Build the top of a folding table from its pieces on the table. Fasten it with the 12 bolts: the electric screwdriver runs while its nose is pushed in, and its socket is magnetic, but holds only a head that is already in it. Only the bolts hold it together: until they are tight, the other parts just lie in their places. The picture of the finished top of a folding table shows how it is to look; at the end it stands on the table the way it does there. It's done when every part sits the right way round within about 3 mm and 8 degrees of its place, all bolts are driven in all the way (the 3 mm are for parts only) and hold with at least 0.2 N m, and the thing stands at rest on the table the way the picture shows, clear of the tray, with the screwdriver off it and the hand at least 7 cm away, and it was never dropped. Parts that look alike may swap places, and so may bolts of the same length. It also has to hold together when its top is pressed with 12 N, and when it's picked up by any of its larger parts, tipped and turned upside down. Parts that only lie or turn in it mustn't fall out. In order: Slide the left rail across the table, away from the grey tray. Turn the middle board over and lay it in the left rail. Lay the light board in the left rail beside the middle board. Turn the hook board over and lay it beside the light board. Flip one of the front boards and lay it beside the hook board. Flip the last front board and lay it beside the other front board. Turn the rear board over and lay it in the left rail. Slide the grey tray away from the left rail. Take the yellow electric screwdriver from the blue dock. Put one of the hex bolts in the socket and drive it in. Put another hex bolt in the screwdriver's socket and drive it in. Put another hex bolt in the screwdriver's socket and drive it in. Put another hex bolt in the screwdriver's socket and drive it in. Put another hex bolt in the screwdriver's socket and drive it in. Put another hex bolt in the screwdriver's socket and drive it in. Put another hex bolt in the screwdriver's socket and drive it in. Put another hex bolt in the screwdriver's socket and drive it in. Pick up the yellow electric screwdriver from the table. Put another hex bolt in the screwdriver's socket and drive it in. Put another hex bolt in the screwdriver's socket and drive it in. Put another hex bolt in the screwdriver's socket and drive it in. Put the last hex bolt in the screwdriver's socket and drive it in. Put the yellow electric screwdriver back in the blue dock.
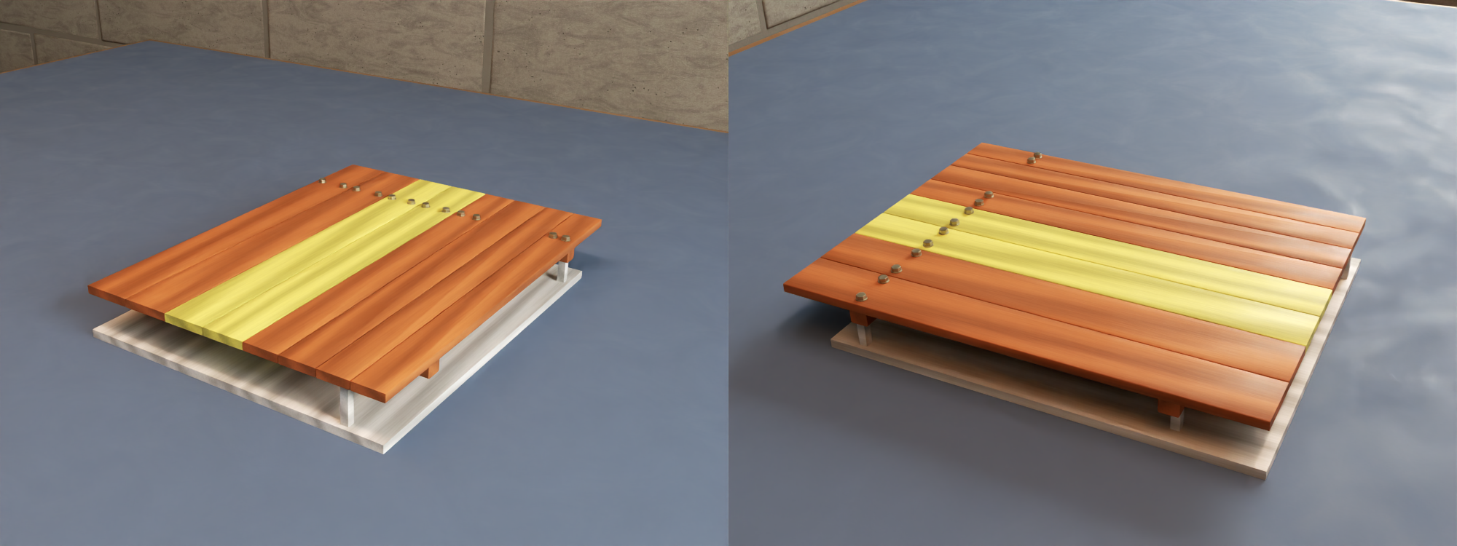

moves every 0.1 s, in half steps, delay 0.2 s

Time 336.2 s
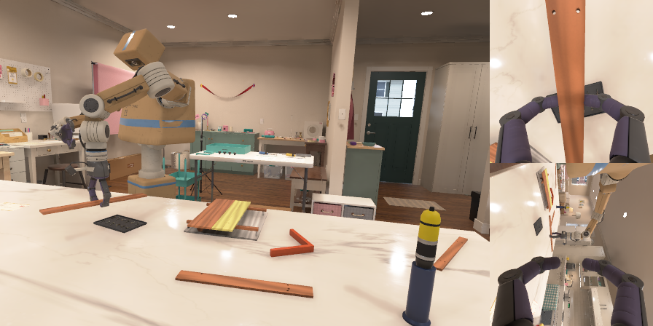C510 R300533591571499430502400503030t500476630i500523630e270514697 L389575477499600500425499566029t500523629i500477630e427476497

hold
hold
hold
hold
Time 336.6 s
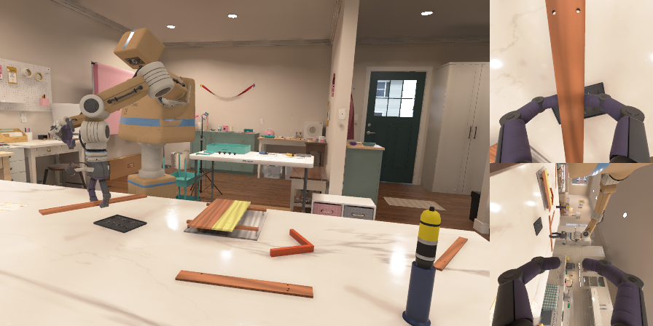C510 R300533592571499430502400503030t500476630i500523630e270513697 L390576477499600500425500566029t500523629i500477630e427476497

hold
B498506509
B493516526
B488527543
R512494497 B484535554
B482539561
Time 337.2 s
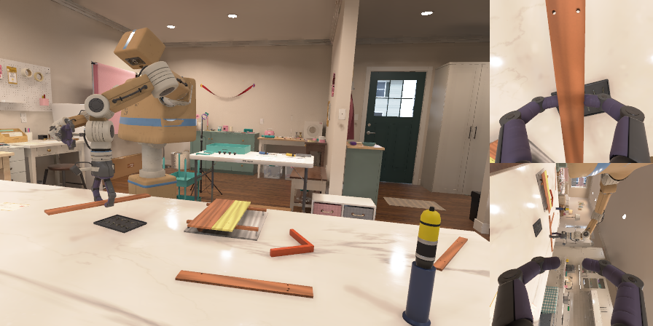C510 R302534590573499431501400503030t500476630i500523630e270513692 L393575476500600499424500565029t500523629i500477630e434476497

B483537560
B486531550
B490522535
B496511517
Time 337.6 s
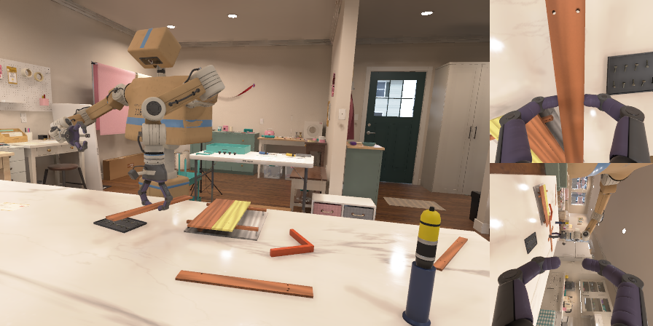C510 R328533570584499446501400503030t500476630i500523630e276513667 L439576475499600499413499550029t500523629i500477630e471476502

B498510514
B498519526
L508500501 B496530542
B494537554
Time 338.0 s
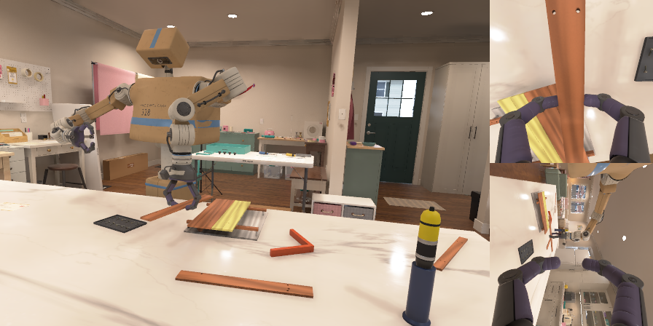C510 R338533564587499451501400503030t500476630i500523630e280513656 L454576477499600499410499544029t500523629i500477630e486476506

B493541561
B494540558
B495533548
B497523533
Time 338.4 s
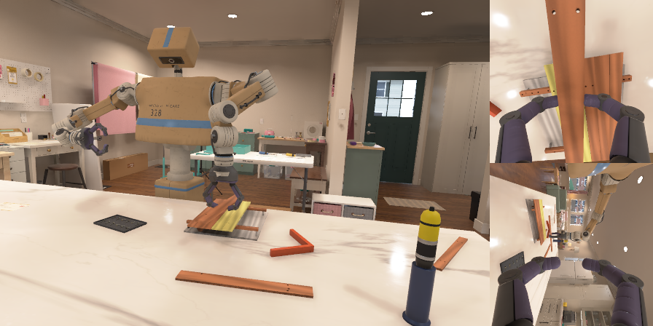C510 R359533550593499464500400504030t500476630i500523630e290513631 L486576480500600499405500531029t500523629i500477630e517476515

B498511516
hold
hold
hold
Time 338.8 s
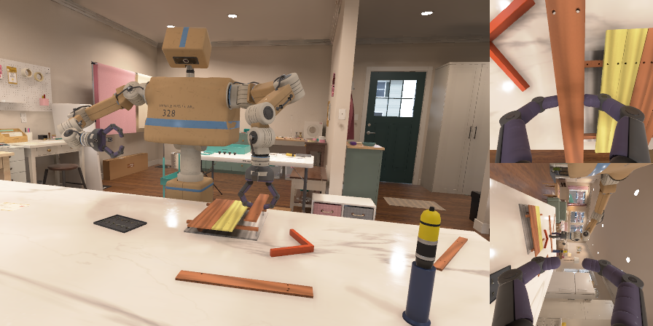C510 R379533540597499476500400504030t500476630i500523630e299513616 L514576487499600499402499519029t500523629i500477630e536476523

hold
hold
hold
hold
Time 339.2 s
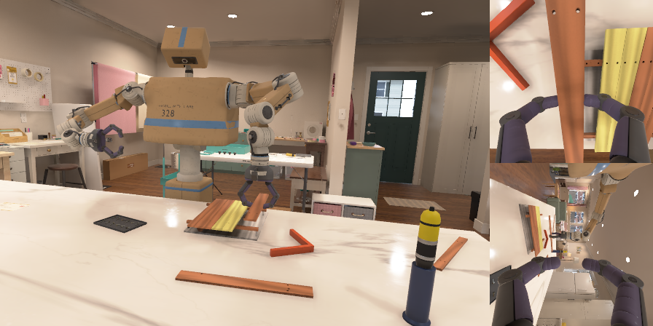C510 R379533540597499476500400504030t500476630i500523630e299513616 L514576487500600499402500519029t500523629i500477630e536476523

hold
hold
hold
hold
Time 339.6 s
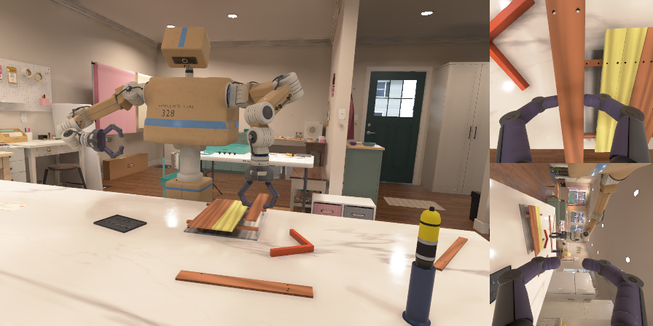C510 R378533541597499475500400504030t500476630i500523630e299513616 L514576487500600499402500519029t500523629i500477630e536476523

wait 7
L500498502
L498506502
L496514500
L494520500
L494520500
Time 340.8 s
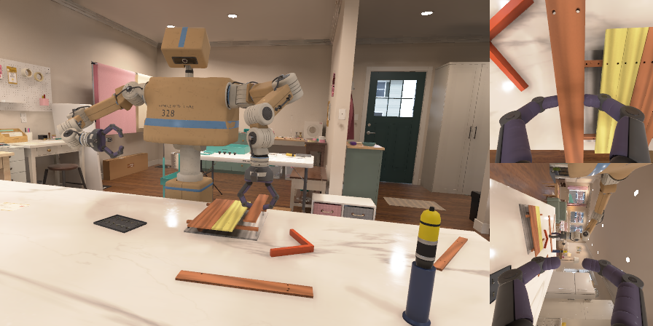C510 R378533541597499475500400504030t500476630i500523630e299513616 L513577487500600499402500519029t500523629i500477630e535477523

L496514500
L496508500498502502500
hold
L500498502500500500500
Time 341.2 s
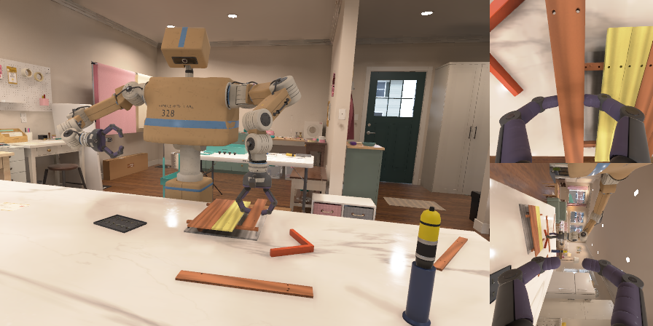C510 R378533540597499475500400504030t500476630i500523630e299513616 L512581486500600499402500519029t500523629i500477630e533479521

hold
hold
L502498504
hold
hold
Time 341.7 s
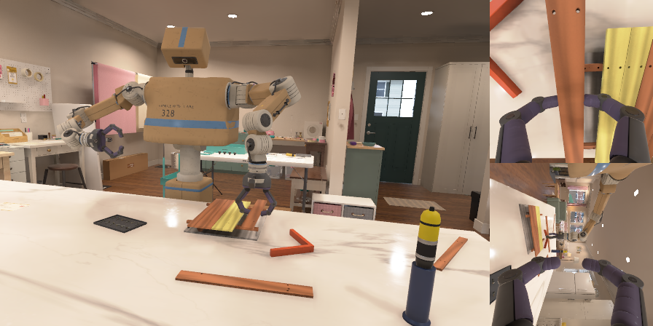C510 R378533541597499475500400504030t500476630i500523630e299513616 L512581486499600499402499520029t500523629i500477630e533480521

hold
hold
hold
hold
hold
hold
hold
hold
Lt500487494
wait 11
Li500519492
hold
hold
Lt500488494i500519491
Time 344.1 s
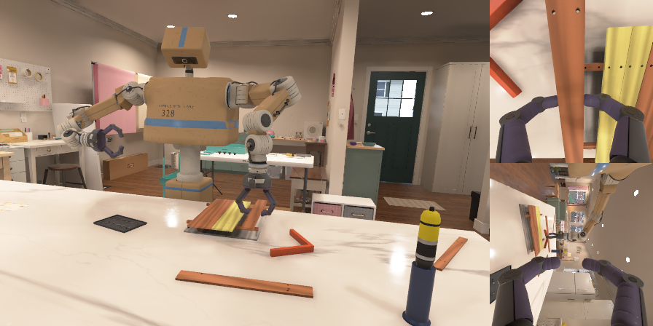C510 R378533541597499475500400504030t500476630i500523630e299513616 L512582486499600499402499520029t500523629i500477630e533480522

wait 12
L498498504500500502500
L497500512500500506500
L494502525503500512500
L491506541506500522500
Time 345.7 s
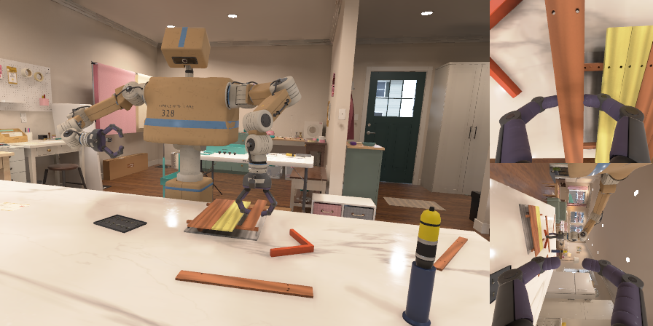C510 R378533541597499475500400504030t500476630i500523630e299513616 L512582486499600499402499520029t500522629i500477630e534480522

L490510551508500527500
L488510553508502531500
L488510551508502529500
L489512541506500522500
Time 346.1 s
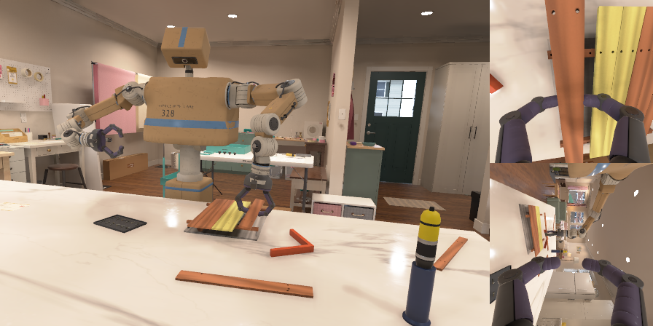C510 R378533541597499476500400504030t500476630i500523630e299513616 L510584494485599503403485520029t500522629i500477630e541482526

L490512529505500516500
L491510515
L497508508
L498504502
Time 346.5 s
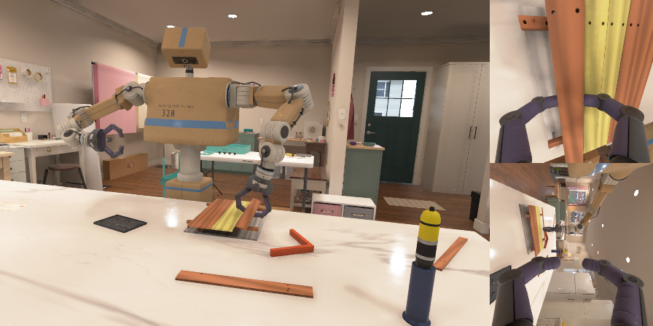C510 R379533541597499475500400504030t500476630i500523630e299513616 L507587502470595507407469519029t500522629i500477630e548485531

L500502502
hold
hold
hold
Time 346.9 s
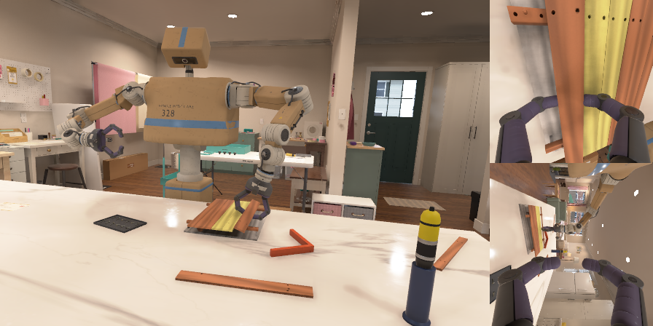C510 R379533540597499475500400504030t500476630i500523630e299513616 L506589503468594508408467519029t500522629i500477630e547486531

L500498502
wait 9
Lt500494498i500510497
Lt500501500i500501500
Lt500502500i500498500
Lt500504500i500496500
Lt500506500i500494500
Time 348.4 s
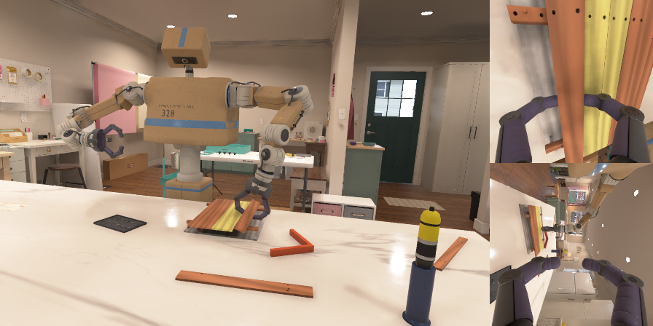C510 R378533541597499475500400504030t500476630i500523630e299513616 L506589503468594508408467519031t500523630i500476631e547486531

Lt500507500i500494500
Lt500504500i500497500
Lt500501500
hold
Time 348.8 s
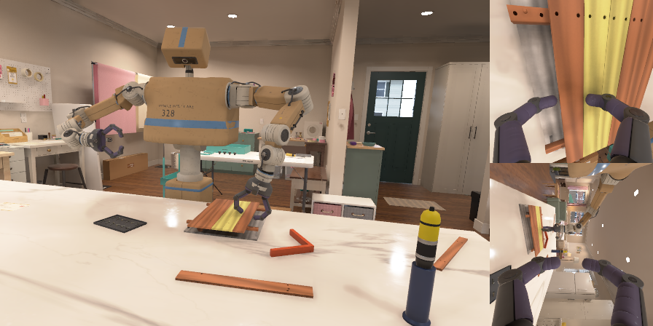C510 R378533540597499475500400504030t500476630i500523630e299513616 L506589503468594508408467519042t500530630i500471631e547486531

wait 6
L498496502
L496494502
L494492502
L496492502
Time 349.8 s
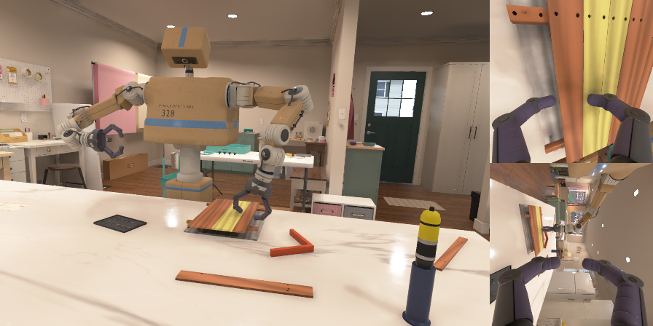C510 R379533541597499475500400504030t500476630i500523630e299513616 L506589503468594508408467519045t500531630i500470631e547486531

L496492504
L496490504
L498490502
L500486498498500498500
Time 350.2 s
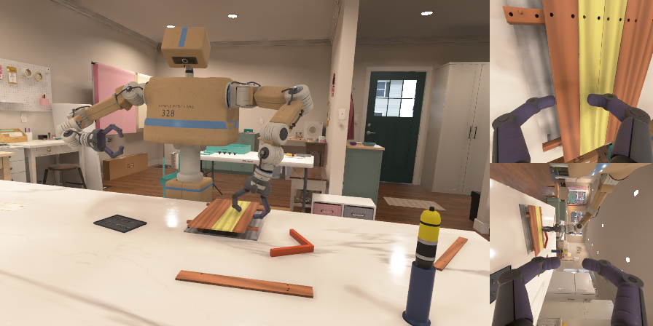C510 R378533540597499475500400504030t500476630i500523630e299513616 L505588503468594508408467519045t500531630i500470631e548486531

L500480494498500494500i500501500
L499480482495500484500
L493486464492500473500
L491494457491500467500
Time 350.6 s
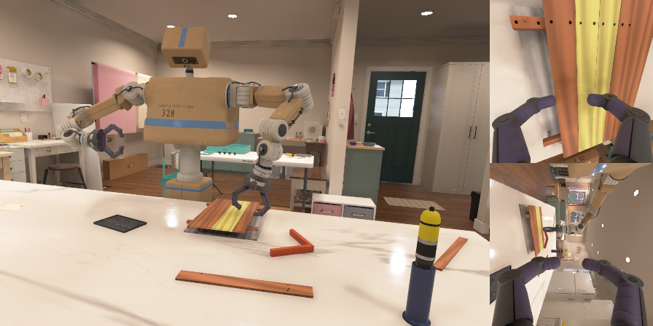C510 R379533541597499475500400504030t500476630i500523630e299513616 L505585503470595507407469519045t500531630i500470631e548484531

L489498455489498465500
L491498467492498471500
L497498482495500482500
L502498496497500492500
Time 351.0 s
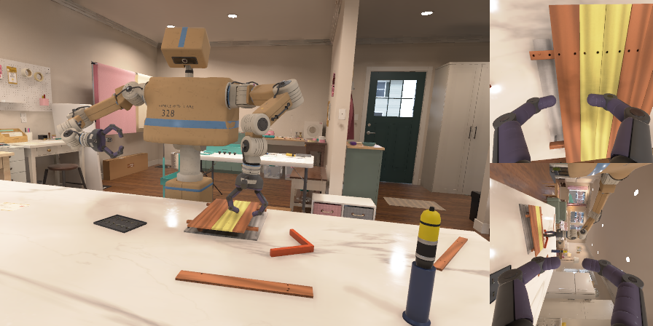C510 R378533540597499475500400504030t500476630i500523630e299513616 L504584493494600500402494520044t500531630i500470631e536482523

hold
L500498502
hold
hold
hold
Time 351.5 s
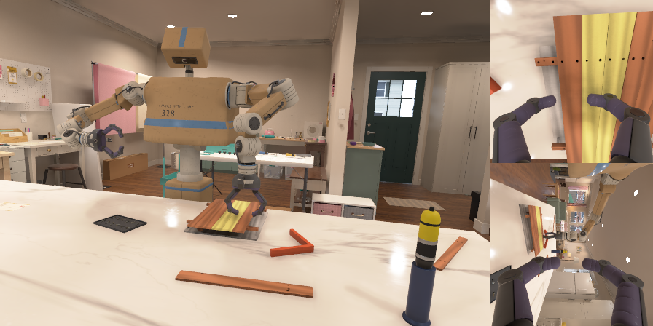C510 R378533541597499475500400504030t500476630i500523630e299513616 L504584491499600499402500520044t500531630i500470631e531482520

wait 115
R496500500502498502500t500493499i500507500 L500492502
R488506499506494506500 L502480502
R476518496513488515500t500494500 L498464506
R461530491520482527500i500503500 L495446512
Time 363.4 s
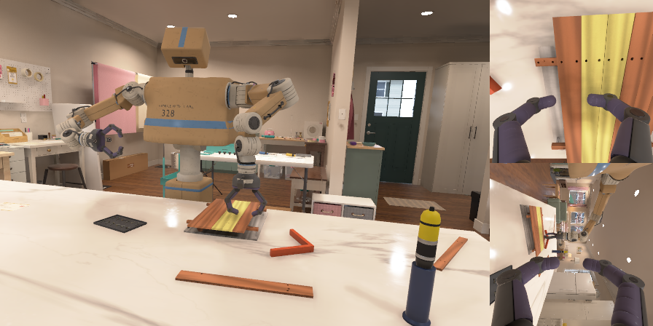C510 R378534540597500477501400502036t500473630i500526630e299513615 L503583491499600499402500520044t500531630i500470631e531481520

R449538486525476540500 L486430521
R441542482528474552500 L476414532e507448510
R439540485527476562500e513422385 L471406540
R443536488519480571500e519406400 L466406549
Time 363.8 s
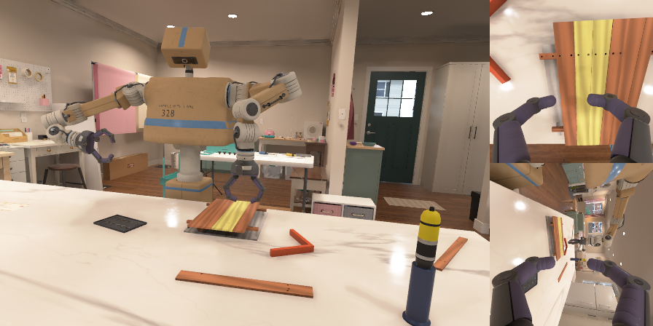C510 R368542538597524492523403489044t500469630i500530630e298507604 L501571494499600498402499520044t500531630i500470631e534475522

R447532488512484577500e518404422 L460406551
R451536490508490580500e518416441 L458408553e485444509
R455534491502496578500e519426456 L462410551
R461530491496500579500e523432462 L461416547e475430514
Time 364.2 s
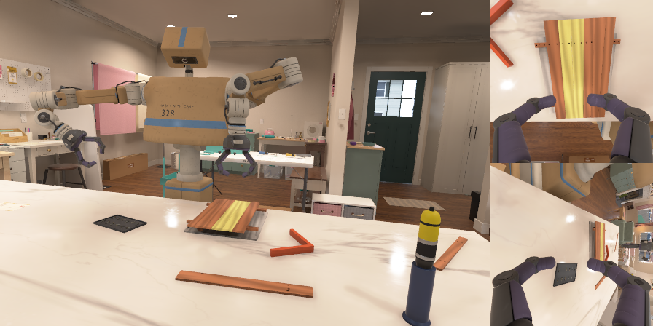C510 R355551535573568508568429483045t500469630i500530630e301490585 L493551504499600498402500520044t500531630i500470631e535463525

R461530493494508577500e527438464 L467430545
R457522493491520569500e528446466 L476446534e481456511
R447514494494534559500e526454472 L486464523
R435500493497552544500e519460483 L491478511
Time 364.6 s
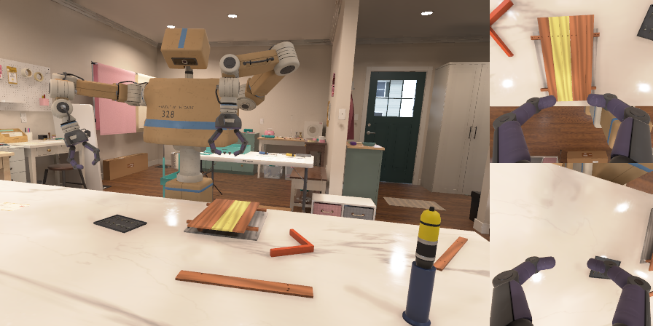C510 R346557533534594506593467483045t500469630i500530630e305476578 L486536512499600498402500520044t500531630i500470631e532450529

R421492496500570528500e504472502
R410478497499588514500 L498496502
R404470497500598506500e486482525
R402468497500600502500
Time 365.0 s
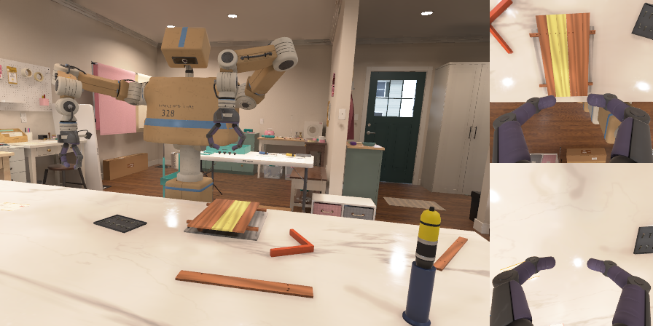C510 R328557532501600499581498441045t500469630i500530630e307468576 L484532515500600499402500520044t500531630i500470631e530446529

R403466495500600502500e493488515
R403466495500602500500
R401464495500602502500e506488498
R399466496500602502500
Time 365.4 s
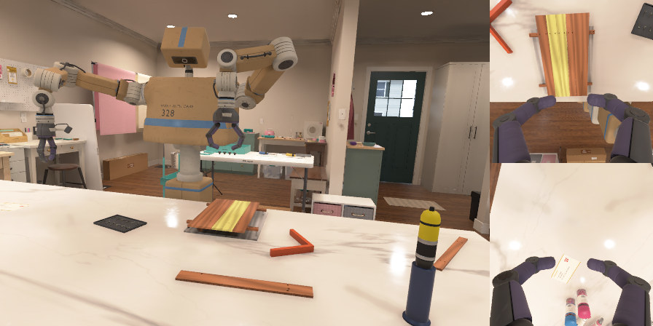C510 R307551532500600499519499402045t500469630i500530630e304465582 L484532515499600499402500520044t500531630i500470631e530446529

R403466493500598502500
R407468495500594502500
R420474498500582502500e544508441 L502498502
R440480499500564504500e548512440
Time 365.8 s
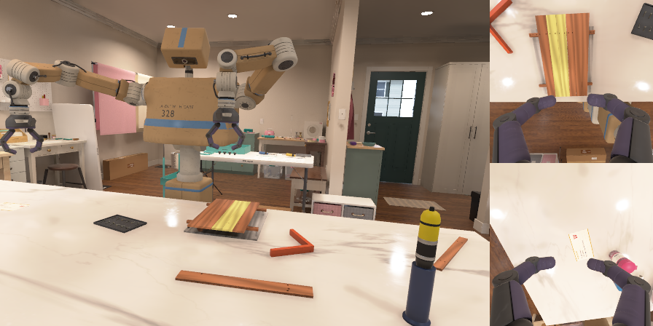C510 R286544532500600500446500416045t500469630i500530630e305464580 L484532515500600499402500520044t500531630i500470631e530446530

R462480497498542504500
R486488497498522502500e516508479
hold
hold
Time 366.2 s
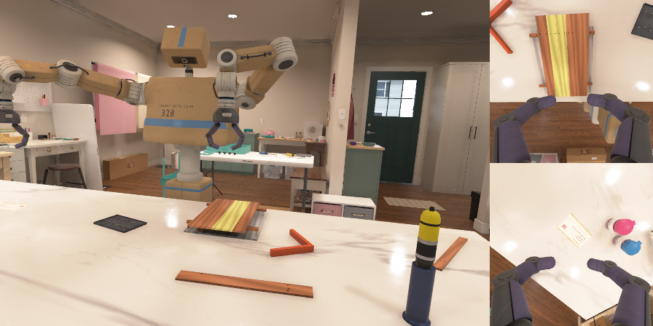C510 R276540532500600500417500444045t500469630i500530630e313466569 L484532515500600499402500520044t500531630i500470631e530446529

R502498504
hold
hold
hold
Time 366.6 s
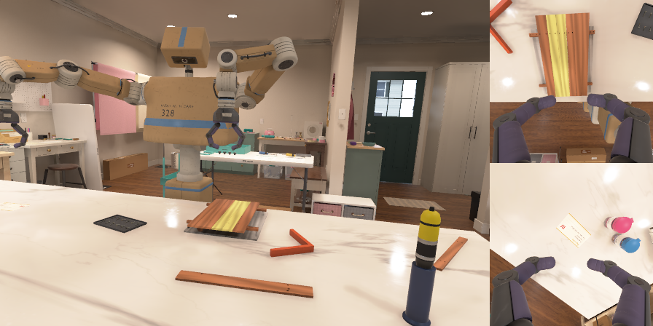C510 R275540531500600500415500447045t500469630i500530630e314466569 L484532515500600499402500520044t500531630i500470631e530446529

B500501501
B501509508
B502523520
B503538532
B504548541
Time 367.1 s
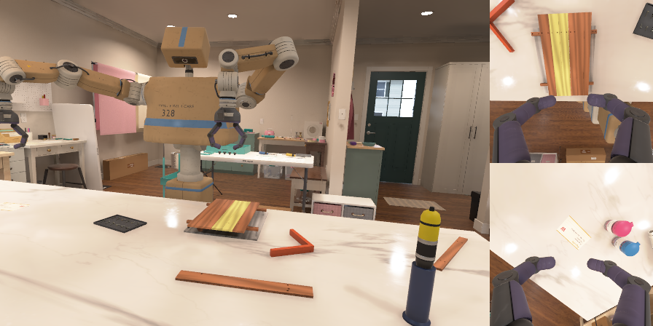C510 R278541528500600500416500445045t500469630i500530630e315466567 L487531515500600499402500518044t500531630i500470631e532446530

B504554546
B504553547
B503547542
B502535530
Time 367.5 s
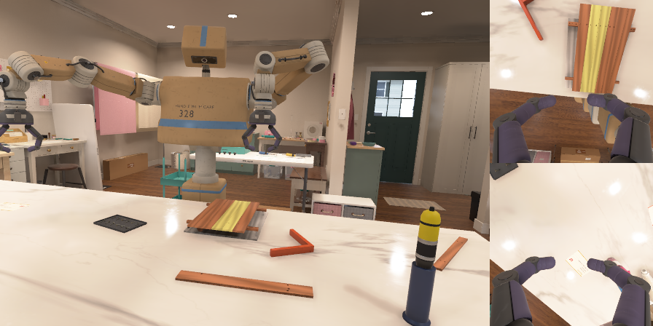C510 R311540503499600500424500435045t500469630i500530630e339466549 L520532516499600499400499506044t500531630i500470631e560446536

B502520517
B502511510
B505517515
B509530527
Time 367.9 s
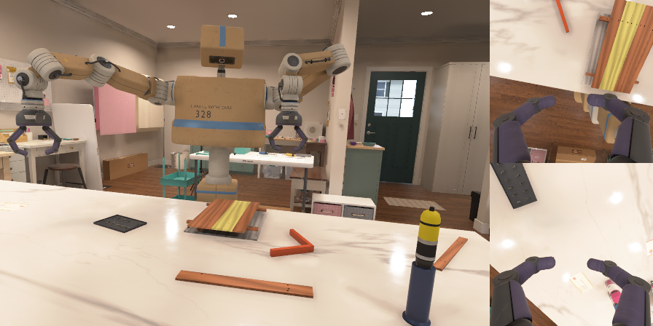C510 R332540490499600500429499429045t500469630i500530630e359466536 L539532519499600499400499498044t500531630i500470631e579446543

B513543539
B515551546
B516552547
B514547543
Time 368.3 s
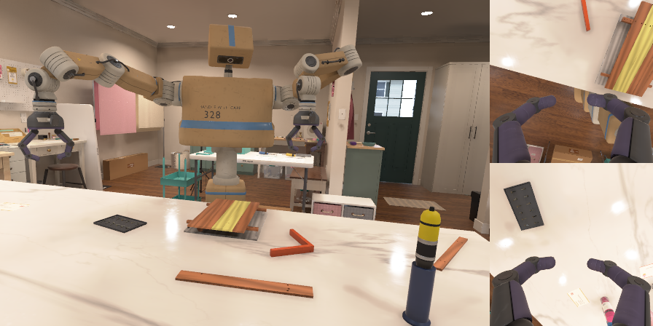C510 R350541477500600500435500424045t500469630i500530630e377466524 L555531521500600499400500491044t500531630i500470631e596446549

B512538535
B508525523
B504512512
B506512512
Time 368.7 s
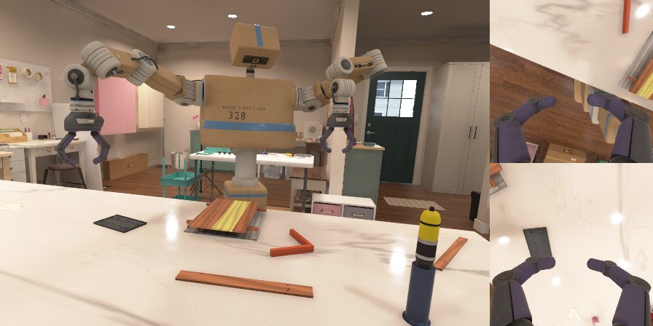C510 R390540456499600500445499416045t500469630i500530630e406466508 L587532527500600499403499478044t500531630i500470631e621446559

B513523522
B520535534
B524543543
B526547547
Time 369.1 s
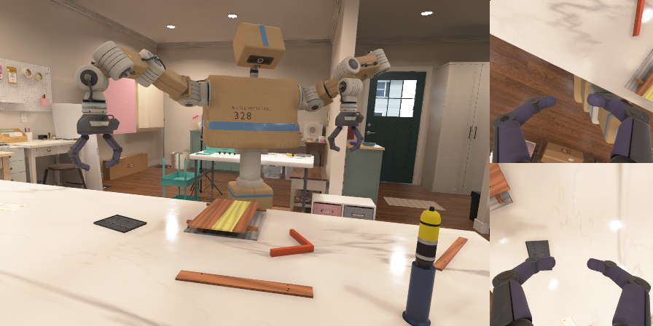C510 R400541450500600500449500414045t500469630i500530630e419466501 L594531529501600499404501474044t500531630i500470631e630446563

B525545544
B521538538
B515527527
B508513514
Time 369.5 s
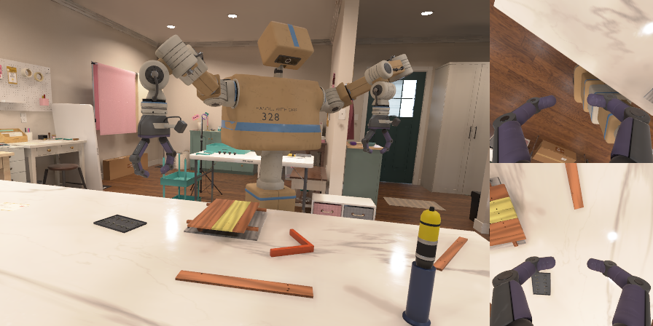C510 R448540430499600500462499408045t500469630i500530630e453466484 L628532536500600499408499460044t500531630i500470631e654446574

B507509510
B513514516
B522523527
B529532537
